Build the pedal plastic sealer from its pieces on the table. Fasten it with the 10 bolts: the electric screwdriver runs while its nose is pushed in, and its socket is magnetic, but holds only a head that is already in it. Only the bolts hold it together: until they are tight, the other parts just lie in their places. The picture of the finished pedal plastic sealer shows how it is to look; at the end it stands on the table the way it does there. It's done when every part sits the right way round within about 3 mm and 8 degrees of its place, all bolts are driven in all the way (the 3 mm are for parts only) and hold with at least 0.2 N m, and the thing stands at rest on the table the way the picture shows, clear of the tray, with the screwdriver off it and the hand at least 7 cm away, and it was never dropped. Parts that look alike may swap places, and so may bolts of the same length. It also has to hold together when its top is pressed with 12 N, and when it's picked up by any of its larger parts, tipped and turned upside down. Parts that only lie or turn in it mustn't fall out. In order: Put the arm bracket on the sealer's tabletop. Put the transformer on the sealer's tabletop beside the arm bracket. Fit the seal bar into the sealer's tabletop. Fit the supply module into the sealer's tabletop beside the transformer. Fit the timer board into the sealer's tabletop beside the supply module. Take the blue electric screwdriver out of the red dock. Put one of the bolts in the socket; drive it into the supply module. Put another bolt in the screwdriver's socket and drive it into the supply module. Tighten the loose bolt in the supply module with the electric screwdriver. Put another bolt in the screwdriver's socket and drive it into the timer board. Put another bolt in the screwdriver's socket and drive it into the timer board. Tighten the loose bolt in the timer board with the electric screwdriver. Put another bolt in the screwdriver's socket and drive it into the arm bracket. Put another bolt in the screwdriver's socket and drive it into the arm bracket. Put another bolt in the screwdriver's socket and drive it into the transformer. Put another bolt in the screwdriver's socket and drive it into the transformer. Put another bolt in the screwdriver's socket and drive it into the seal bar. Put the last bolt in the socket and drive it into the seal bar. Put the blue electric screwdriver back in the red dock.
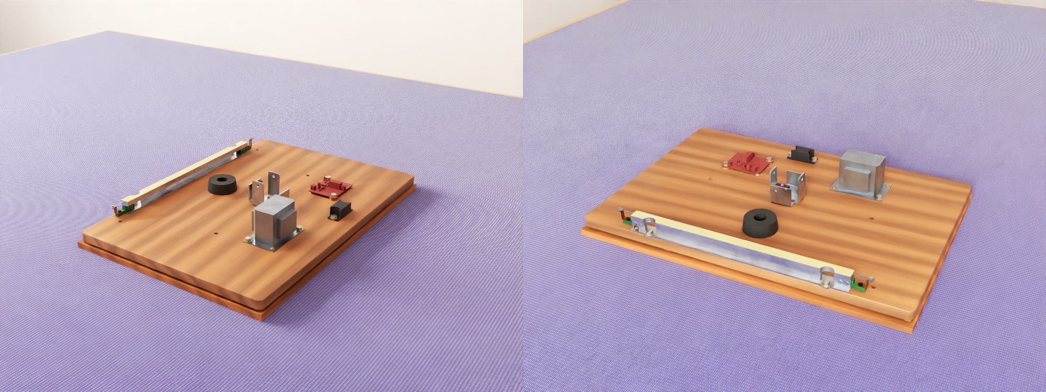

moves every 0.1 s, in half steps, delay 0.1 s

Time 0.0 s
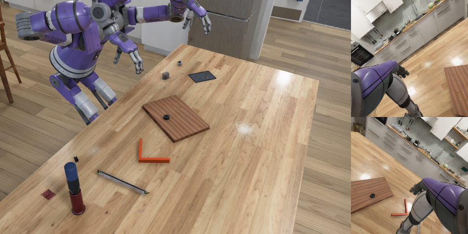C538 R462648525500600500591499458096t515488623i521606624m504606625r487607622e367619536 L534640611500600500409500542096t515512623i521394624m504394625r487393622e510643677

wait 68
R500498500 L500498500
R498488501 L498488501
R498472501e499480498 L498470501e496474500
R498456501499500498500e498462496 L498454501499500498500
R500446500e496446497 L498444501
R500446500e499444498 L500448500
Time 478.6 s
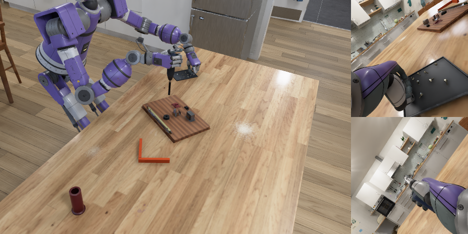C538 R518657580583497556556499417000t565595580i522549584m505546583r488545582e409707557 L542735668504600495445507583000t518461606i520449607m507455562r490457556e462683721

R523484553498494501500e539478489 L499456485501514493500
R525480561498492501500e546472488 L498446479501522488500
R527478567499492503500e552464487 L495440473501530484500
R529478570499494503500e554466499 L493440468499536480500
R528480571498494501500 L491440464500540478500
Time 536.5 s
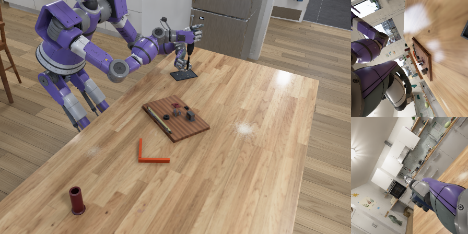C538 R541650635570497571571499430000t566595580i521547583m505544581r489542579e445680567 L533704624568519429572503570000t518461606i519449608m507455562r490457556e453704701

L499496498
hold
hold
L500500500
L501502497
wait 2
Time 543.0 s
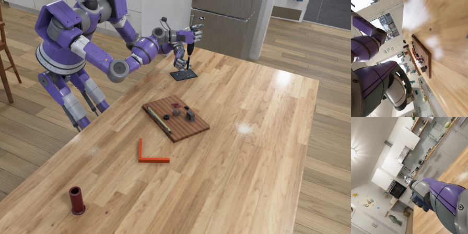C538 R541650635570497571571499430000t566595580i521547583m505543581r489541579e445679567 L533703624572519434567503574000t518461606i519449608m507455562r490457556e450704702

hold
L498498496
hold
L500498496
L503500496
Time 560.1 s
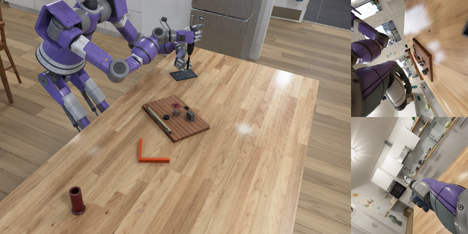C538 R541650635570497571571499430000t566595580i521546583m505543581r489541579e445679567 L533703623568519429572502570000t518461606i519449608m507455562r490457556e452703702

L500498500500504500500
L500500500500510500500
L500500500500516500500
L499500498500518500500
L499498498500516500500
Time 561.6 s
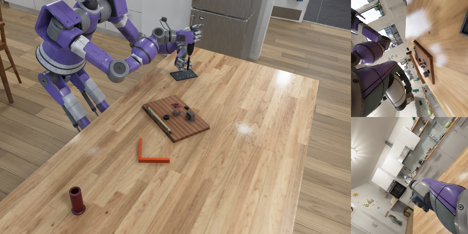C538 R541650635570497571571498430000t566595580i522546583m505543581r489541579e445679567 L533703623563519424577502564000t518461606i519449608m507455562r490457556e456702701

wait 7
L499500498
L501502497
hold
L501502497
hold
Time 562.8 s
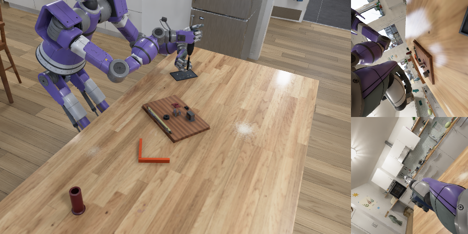C538 R541650635570497571571498430000t566595580i522546583m505543581r489541579e445679567 L533703622562519424577502564000t518461606i519449608m507455562r490457556e456702700

hold
hold
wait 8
L498502501
L498506501
L498510501
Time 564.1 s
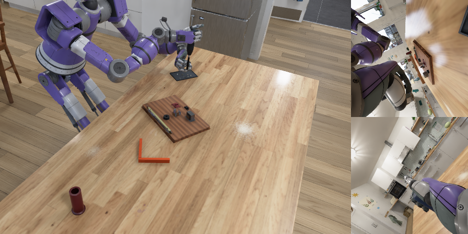C538 R541650635570497571571499430000t566595580i522546583m505543581r489541579e445679567 L533704623562519424577502564000t518461606i519449608m507455562r490457556e456702700

L500512500
L500510500
L500508500
L500506500
hold
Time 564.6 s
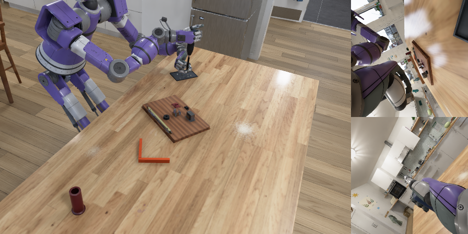C538 R541650635570497571571499430000t566595580i522546583m505543581r489541579e445680567 L533706623562519424577502564000t518461606i519449608m507455562r490457556e455703700

hold
hold
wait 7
L500498509501494506500
L504498525503486519500
L507500544505476531500e488486542
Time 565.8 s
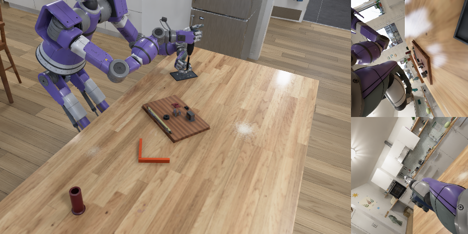C538 R541650635570497571571499430000t566595580i522546583m505543581r489541579e445680567 L533706625565524427574506567000t518461606i519449608m507455562r490457556e454703701

L513500561508468543500
L514504567510464551500
L511508562509464552500
R500500500498500501500 L510514555509462552500
L508518547509462552500
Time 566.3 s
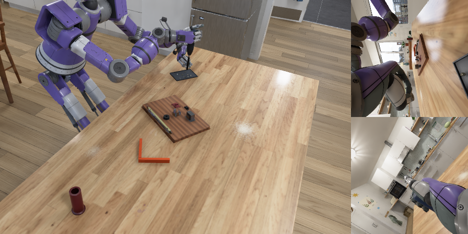C538 R541650635570497571571499430000t566595580i522546583m505543581r489541579e445680567 L537709641566557452542525587000t518461606i519449608m507455562r490457556e452696715

L508522546509462554500
L510522546509462554500
L512522550509462554500
L512522550509462552500
L510524551511462553500
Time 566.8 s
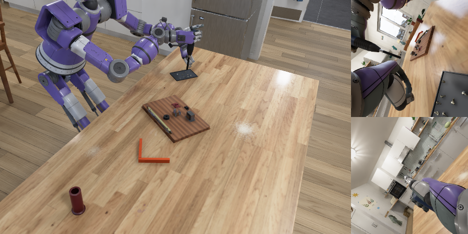C538 R541650635570497571571499430000t566595580i522546583m505543581r489541579e445680567 L539716654544587477498527596000t518461606i519449608m507455562r490457556e455687722

L512524550511462553500
L513524547510464551500
L515526546508464550500
L512532537507470539500
L506542520505482522500
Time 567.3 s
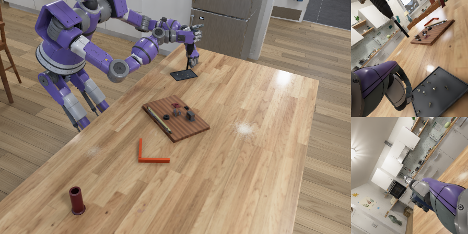C538 R541650635570497571571499430000t566595580i522546583m505543581r489541579e445680567 L540724667507599493460509591000t518461606i519449608m507455562r490457556e463681721

L501550506503494510500
L499550503
L500540500
L500526500
L497514499t500497498i500503498
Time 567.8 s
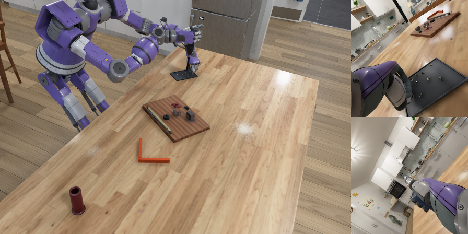C538 R541650635570497571571499430000t566595580i522546583m505543581r489541579e445680567 L541735668503600494457507590000t518461606i519449608m507455562r490457556e463685718

L498506501t499500500i500501500
L500502500t500501500i500499500
Lt500502500i500498500
Lt501503500i500497500
Lt500505500i499493500m500500502r500501502
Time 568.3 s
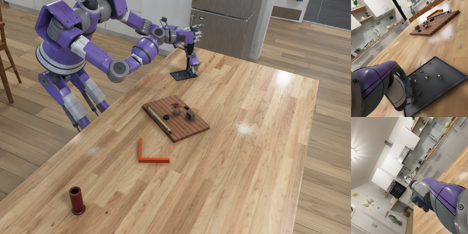C538 R541650635570497571571499430000t566595580i522546583m505543581r489541579e445680567 L540736668503600494457507590000t518463606i519447608m507455562r490457556e463685718

Lt500503500m500501506r500501505
Lm500500507r500503506
Lm500500506r500502506
Lm500500502r500501505
Lm500500502r500500504
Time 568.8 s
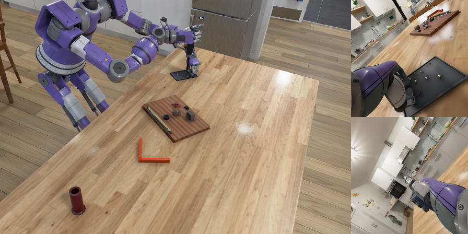C538 R541650635570497571571499430000t566595580i522546583m505543581r489541579e445680567 L540736668503600494457507590002t518466606i518441608m507456570r490460564e463685718

Lm500500502
hold
L498498501m499500502
L498494501
L498490501m500500502
L500476500
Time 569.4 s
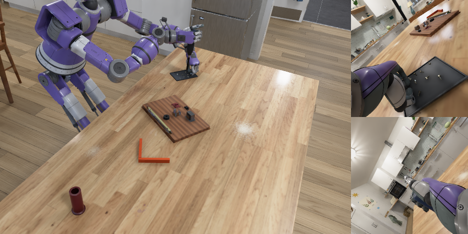C538 R541650635570497571571499430000t566595580i522546583m505543581r489541579e445680567 L540735668503600494457507590002t517466606i518441608m506456573r490460566e462684719

L500460500
L508444494503490501500m500500501
L520436483505476502500
L529440474507468505500
L529450469507466505500
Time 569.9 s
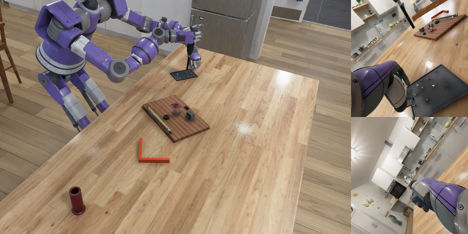C538 R541650635570497571571499430000t566595580i522546583m505543581r489541579e445680567 L543723666502600497448504585002t518466606i518441608m506456574r490460566e466680719

L525466474506472504500
hold
R498498501 L503496496
hold
hold
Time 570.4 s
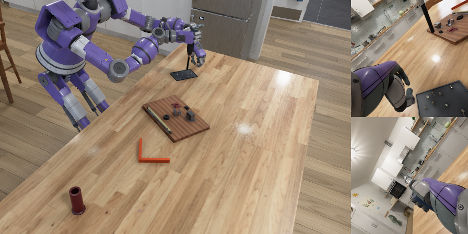C538 R541650635570497571571499430000t566595580i522546583m505543581r489541579e445680567 L547717662500600501435499576002t518466606i518441608m506456574r490460566e469679717

hold
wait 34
R498498496 L498502501500502500500
R493498486498502501500 L498506505500508500500
R487498471498504501500e491502473 L495514512498516501500
R480498452498506501500 L492522520497526499500
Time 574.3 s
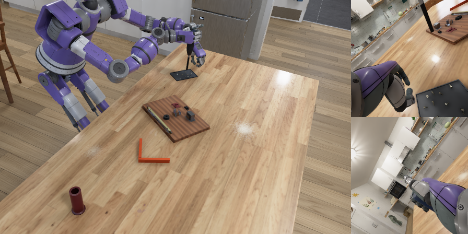C538 R540650634571497570570499429000t566595580i522546583m505543581r489541579e444680564 L547718663500600500438500579002t518466606i518441608m506456574r490460566e469679717

R474498441498508501500e478508453 L490528525496534497500
R473500435497508499500e474510450 L491530527494538496500
R473500435499508498500e473510451 L490526525492534497500
R473504435500508500500 L494520519494526496500
R474504437498508501500e468510456 L497510513496516497500
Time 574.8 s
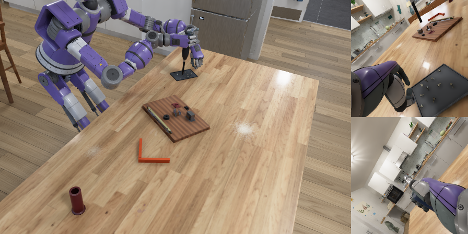C538 R534650618575496566565498424000t566595580i522546583m505543581r489541579e436684553 L544724669502600495463505593002t518466606i518441608m506456574r490460566e468680717

R475510439498510501500 L498504505
R477516438498510501500 L499500503500502500500
R476520440500508500500e454530476
R475520439500508500500
R476520440498508501500
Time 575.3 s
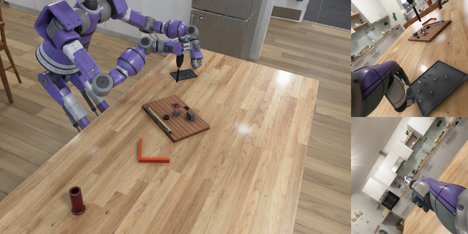C538 R528654601580496559559498420000t566595580i522546583m505543581r489541579e426689545 L544725670502600494468507595002t518466606i518441608m506456574r490460566e468680717

R479516446498508501500e463508467
R484512461
R489510474500504500500
R495504489
hold
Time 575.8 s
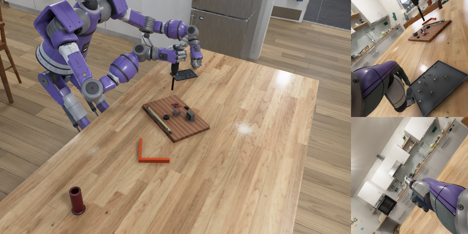C538 R523658590583496555555497417000t566595580i522546583m505543581r489541579e419692540 L544725670502600494468507595002t518466606i518441608m506456574r490460566e468680717

R500498500
hold
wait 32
L500502500
L496510500500498500500
L490522498500496500500
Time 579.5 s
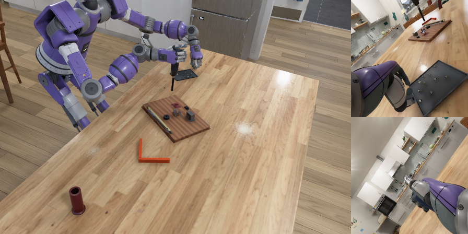C538 R523658590583496555555497416000t566595580i522546583m505543581r489541579e419692540 L544726670502600494468507594002t518466606i518441608m506456574r490460566e468681717

L484534495500494500500
L481540494500494500500
L487536496500496500500
L495526498
L499518498500498500500
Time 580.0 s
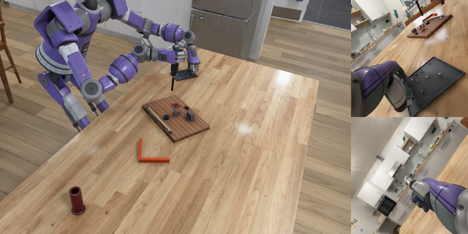C538 R523658590583496555555497417000t566595580i522546583m505543581r489541579e419692540 L541735669503600494464506593002t518466606i518441608m506456574r490460566e464684717

L500512500
L500506500
hold
Lt500500501
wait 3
Lt500500501
Lt500499501i500502500
Lt500496500i501505500
hold
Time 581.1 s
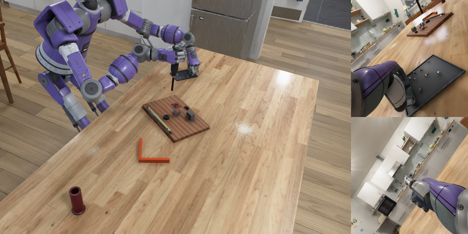C538 R523658590583496555555497416000t566595580i522546583m505543581r489541579e419692540 L541736669503600494463506593001t518465606i518442608m506456574r490460566e464685717

Li501505500
Li500504500
L500502500t500499501
L500504500t500497500
Lt500500499
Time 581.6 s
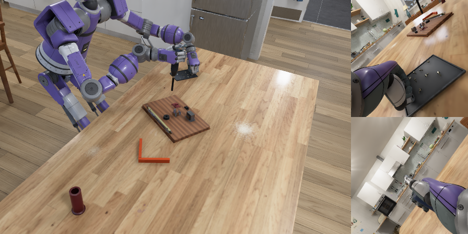C538 R523658590583496555555497416000t566595580i522546583m505543581r489541579e419692540 L541736668503600494463506593000t518461606i519448608m506456574r490460566e464685717

Lt500498498i500503498m500500498r500500498
Lt501497498i501504498m500500497r500500497
Lm500500497
Lm500500497r500500497
Lm500500497r500500497
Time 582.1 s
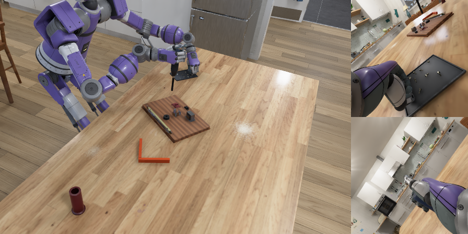C538 R523658590583496555555497416000t566595580i522546583m505543581r489541579e419692540 L541736668503600494463507593000t518461605i519448607m507456571r490460563e464685717

L498504501m500500497
Lm500500497r500500497
Lm500500497
Lm500500497r500499497
Lm500500497e498512492
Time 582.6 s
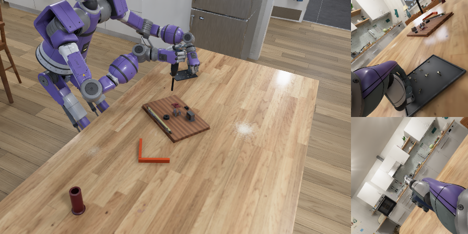C538 R523658590583496555555497416000t566595580i522546583m505543581r489541579e419692540 L541736668503600494463507593000t518461605i520448607m507456566r490460558e464685717

Lm500500497
Lm500499498r500499499
hold
Lm500499499r500499499
Lr500499499
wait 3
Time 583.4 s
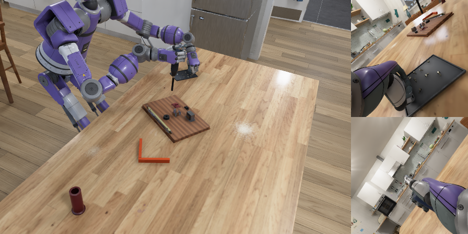C538 R523658590583496555555497416000t566595580i522546583m505543581r489541579e419692540 L541736668503600494463507593000t518461606i520448607m507455562r490457556e464686716

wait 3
R502498504
R504494512498498501500 L498498501
R507490523498496501500e519490506 L499490498500502500500
R512486537499494503500 L500476496498504496500t500496498i500504498
R519480551499494503500e537486524 L500462491499508494500
R525476561499492503500 L499454485497514490500
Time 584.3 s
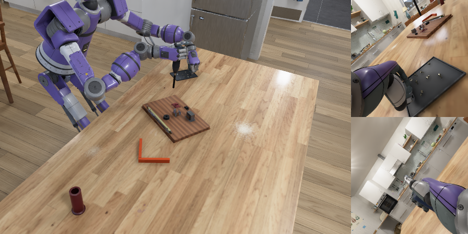C538 R526655598581497558558498419000t566595580i522546583m505543581r489541579e424690544 L541732668504600494466508594000t518461606i519448608m507455562r490457556e464685717

R527474570498492501500e549482538 L500448478497522486500
R528480573498490501500 L498444474497528481500
R528482573498490501500e545482544 L497440472496530479500
R529484575499490503500r500499497e542480546 L496438471495532478500
R528490573499490503500e537480546 L493440470496534475500
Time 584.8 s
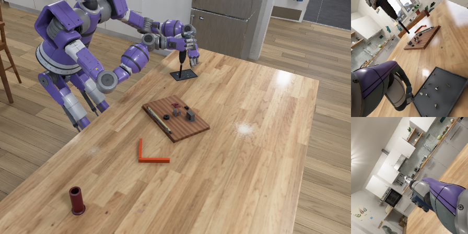C538 R533650616576497565565497424000t566595580i522546583m505543581r489540579e436686555 L541717661519598488491514599000t518461606i519449608m507455562r490457556e466682717

R528494573500490500500e534482548 L492442471496534475500
R526498568500492500500r500500496 L488448472497532477500
R521498563498492501500e526482538 L488446472496532475500
R516500548498494501500e523474519 L487446475498530474500
R510500533498496501500e520474508 L485446476498530474500
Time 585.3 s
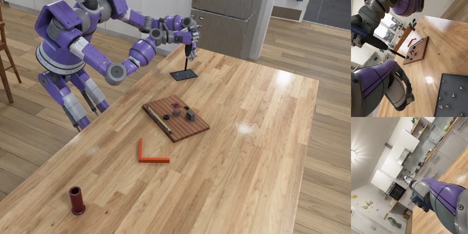C538 R539650633571496570570497429000t566595580i522546583m505543580r489540578e443682566 L539703653536591478523515596000t518461606i519449608m507455562r490457556e468680717

R506498520m500500495 L483448480498530474500
R502498508499498503500e506490499 L483448480498532474500
L481448480498530474500
R499498498498500501500 L481450480498530474500
L480452483498530474500
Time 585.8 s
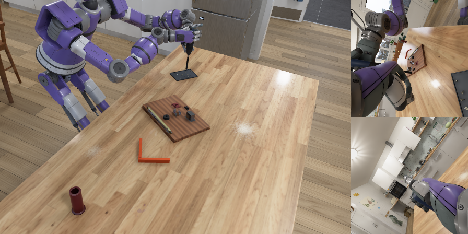C538 R540650636570497571571498430000t566595580i522546583m505543580r489540578e445680566 L535689647548580465551507586000t518461606i519449608m507455562r490457556e469678718

L478454484498530474500
L477456485498530474500
L475454486499530471500
L475454486499528471500
L473456487499528471500
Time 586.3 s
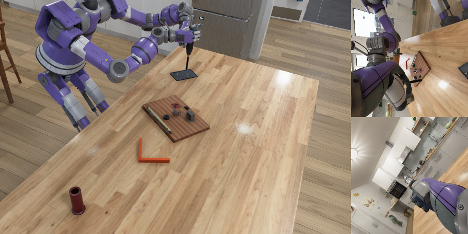C538 R540650636570497571571497430000t566595580i522546583m505543580r489540578e445680566 L529676643555567450572492569000t518461606i519449608m507455562r490457556e470676718

L471456488499530471500
L472458490499530471500
L472458490499528471500
L470462490502528472500
L469464491502528472500
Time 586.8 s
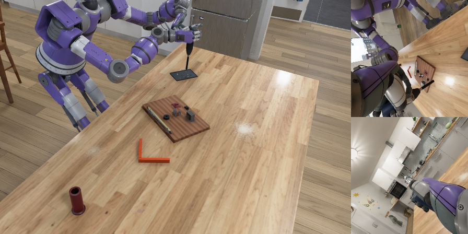C538 R540650636570497571571497430000t566595580i522546583m505543580r489540578e445680566 L522665639556552435583472549000t518461606i519449608m507455562r490457556e472674717

L467464492499528471500
L468468494499526471500
L469470496500526473500
L475476495501520479500
L482484496500514487500
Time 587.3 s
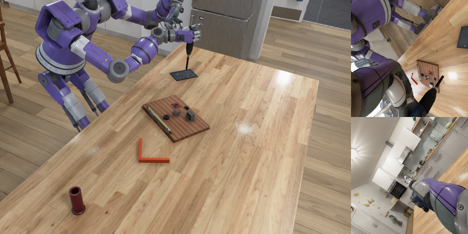C538 R540650636570497571571497430000t566595580i522546583m505543580r489540578e445680566 L513656637551539423582452530000t518461606i519449608m507455562r490457556e473673717

L488490499500510491500
hold
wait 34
Li501505497
hold
hold
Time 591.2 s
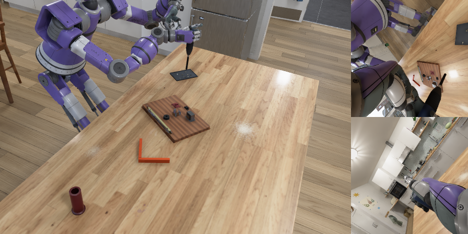C538 R540650636570497571571497430000t566595580i522546583m505543580r489540578e445680566 L512655637549537421582449527000t518461606i519449608m507455562r490457556e473672717

Lt500496499
hold
hold
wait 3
R500498500500500500500e501496497
R500498500502500499500e502494495
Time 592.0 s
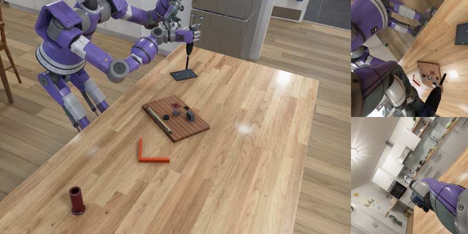C538 R540650636570497571571497430000t566595580i522546583m505543580r489540578e445679566 L512655637549537421582449527000t518461606i519449608m507455562r490457556e473672717

R499496498503500496500e503492492
R499496498503500496500e503492492
R497496499503500496500e503492492
hold
R500498500
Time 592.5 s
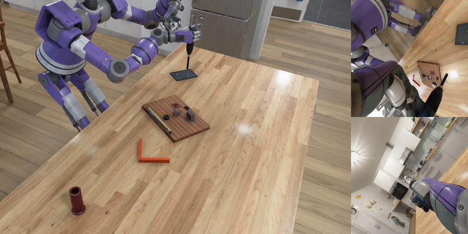C538 R540649636570492571571497430000t566595580i522546583m505543580r489540578e445678565 L512655637549537421582449527000t518461606i519449608m507455562r490457556e473672717

hold
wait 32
L500504500
L500510500496498502500
L498518501495496503500
L498530501491496505500
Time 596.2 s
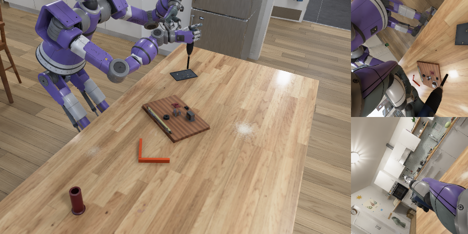C538 R540649636570492571571497430000t566595580i522546583m505543580r489540578e445678565 L512656637549536421582450528000t518461606i519449608m507455562r490457556e472674718

L498536501488496506500
L498540501488496506500
L497540504488494506500
L496540502488494506500
L496540502488494506500
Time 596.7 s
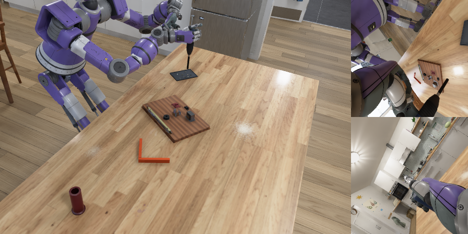C538 R540649636570492571571497430000t566595580i522546583m505543580r489540578e445678565 L512666638551530419583458537000t518461606i519449608m507455562r490457556e463684718

L497540499488494506500
L499542498486494507500
L500542496486494507500
L501542493486494507500
L502540486486494507500
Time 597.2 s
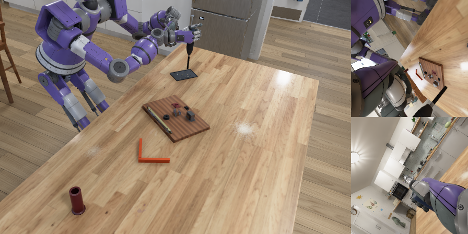C538 R540649636570492571571497430000t566595580i522546583m505543580r489540578e445678565 L511676637553524419583468545000t518461606i519449608m507455562r490457556e453694716

L502538479486492507500
L505536470486492507500
L504534464486494507500
L506530459486494507500
L507528456486494507500
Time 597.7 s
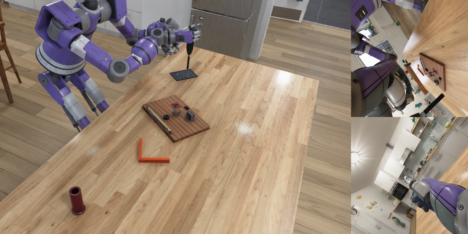C538 R540649636570492571571497430000t566595580i522546583m505543580r489540578e445678565 L513685630557517419582480554000t518461606i519449608m507455562r490457556e448702708

L508528453486494507500
L508528453486494507500
L509524455488494506500
L507524456488494506500
L509522457489494505500
